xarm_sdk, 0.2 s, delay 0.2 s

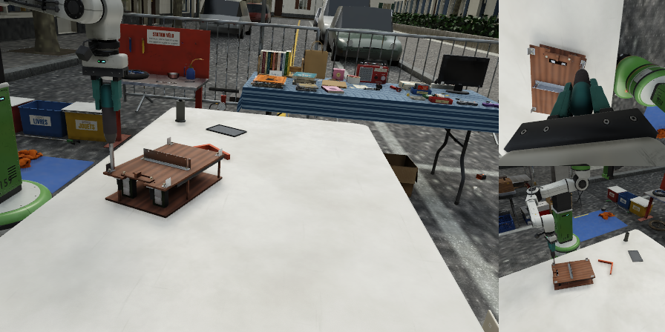R 597 -382 1015, 1 0 -100, -99 -12 -1, 32. Base. Camera 1051 -1332 1266, -9 93 -36, 99 13 7
arm.set_servo_cartesian([596.9, -382.0, 1015.1, -179.5, -0.2, -83.2])
arm.set_gripper_position(293)
base.move(0.0, 0.0, 0.0)

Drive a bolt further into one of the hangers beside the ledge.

arm.set_servo_cartesian([595.9, -381.4, 1018.5, -180.1, -0.3, -83.9])
arm.set_gripper_position(0)
